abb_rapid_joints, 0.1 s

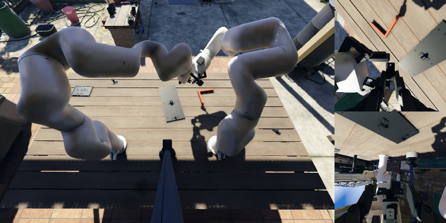R joints 37 23 -40 104 51 113 26, 425 -136 238, -64 63 -45, -66 -74 -9, 68. L joints 61 -1 -5 121 -19 36 -64, 396 -114 265, 40 -24 -89, -63 63 -45, 19. Camera -97 0 788, 46 0 -89, 0 -100 0
T_ROB_R: MoveAbsJ [37.3,23.4,-40.5,104.2,51.0,113.3,25.7], vmax, fine, tool0;
T_ROB_R: g_MoveTo 67.7;
T_ROB_L: MoveAbsJ [60.6,-0.6,-4.9,120.9,-19.3,35.8,-64.3], vmax, fine, tool0;
T_ROB_L: g_MoveTo 18.8;

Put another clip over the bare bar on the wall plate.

T_ROB_R: MoveAbsJ [36.1,24.2,-40.5,102.3,50.9,114.7,25.8], vmax, fine, tool0;
T_ROB_L: MoveAbsJ [60.7,-1.7,-4.7,120.9,-19.2,36.8,-64.4], vmax, fine, tool0;
T_ROB_L: g_MoveTo 0.0;
